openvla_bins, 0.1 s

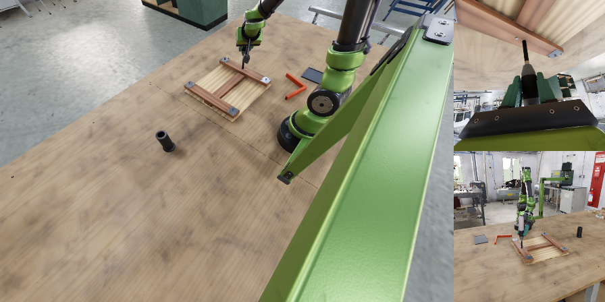R 81 -468 686, -3 -26 97, -100 5 -2, 32. Camera 527, 0 -47 -88

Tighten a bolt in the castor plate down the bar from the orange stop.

128 128 128 128 128 128 61
